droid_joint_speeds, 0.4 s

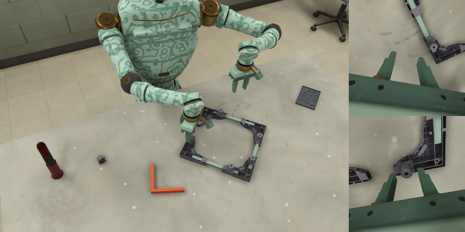R joints 81 -5 -61 55 98 -125 -138, 587 22 61, -2 0 -100, 80 -60 -2, 44. L joints 79 61 -58 120 134 -133 -68, 448 291 152, 0 0 -100, 14 -99 0, 44. Torso joints 225. Base. Camera 1338 -238 1086, -64 16 -75, 24 97 0

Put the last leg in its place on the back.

[0.07, 0.37, -0.05, 0.40, 0.36, -0.20, 1.22, 0.55, 0.00, 0.00, 0.00, 0.00, 0.00, 0.00, 0.00, 0.60, 0.000, 0.000, 0.000, 0.000]
